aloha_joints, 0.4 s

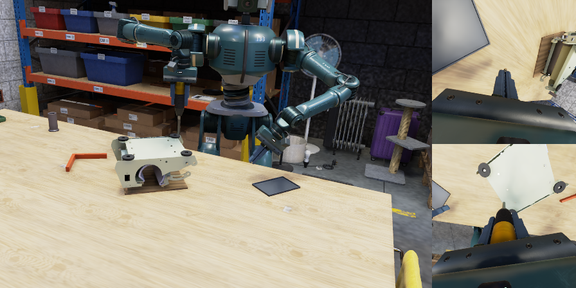R joints 106 52 -102 104 -80 89 51, 454 -242 277, 0 -1 -100, -1 -100 1, 35. L joints 67 35 -92 91 -87 44 45, 471 33 79, 5 -59 -80, -3 -81 59, 2. Torso joints 420. Base. Camera 1680 -133 579, -94 2 -35, 0 100 6
[1.169, 0.614, -1.612, 1.581, -1.516, 0.761, 0.792, 0.01, 1.858, 0.907, -1.785, 1.816, -1.399, 1.545, 0.891, 0.32, 0.420, 0.000, 0.000, 0.000]

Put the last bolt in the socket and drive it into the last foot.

[1.025, 0.599, -1.467, 1.573, -1.381, 0.643, 0.091, 0.00, 1.840, 0.668, -1.747, 1.781, -1.367, 1.517, 1.092, 0.00, 0.420, 0.000, 0.000, 0.000]
